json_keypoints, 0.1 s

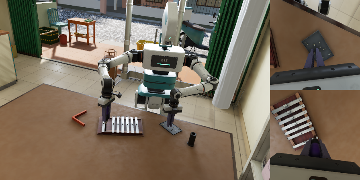R 574 -388 886, 2 0 -100, 89 -45 1, 30. L 456 64 792, 0 0 -100, -22 98 0, 10. Base. Camera 1704 -252 1703, -89 3 -46, -2 100 9
{"right": {"points": [572.3, -387.5, 1006.0, 551.5, -376.6, 885.7, 596.6, -399.2, 886.4]}, "left": {"points": [455.4, 63.9, 911.6, 452.4, 78.4, 791.6, 459.0, 49.3, 791.7]}, "base": [0.0, 0.0, 0.000]}

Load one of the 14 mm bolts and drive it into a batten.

{"right": {"points": [571.3, -388.1, 1000.5, 553.4, -378.7, 880.5, 589.6, -397.4, 880.5]}, "left": {"points": [455.6, 63.5, 911.5, 452.5, 78.1, 791.5, 459.1, 49.0, 791.5]}}
